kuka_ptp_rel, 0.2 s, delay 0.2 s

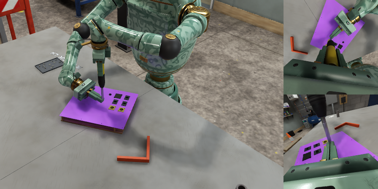R joints 65 14 -86 51 -46 73 -130, 495 58 80, -25 95 -20, 97 26 0, 1. L joints 101 22 -86 93 131 -116 66, 493 68 247, -1 0 -100, -69 -72 0, 30. Torso joints 301. Base. Camera 1139 922 972, -57 -53 -63, -71 71 4

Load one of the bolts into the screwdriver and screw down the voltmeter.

R: PTP_REL {A1 0.00, A2 0.03, A3 0.00, A4 0.05, A5 0.00, A6 -0.02, A7 0.01}
R: GRIP(0.0)
L: PTP_REL {A1 1.03, A2 0.06, A3 -1.37, A4 0.15, A5 -0.06, A6 1.69, A7 5.43}
L: GRIP(20.0)
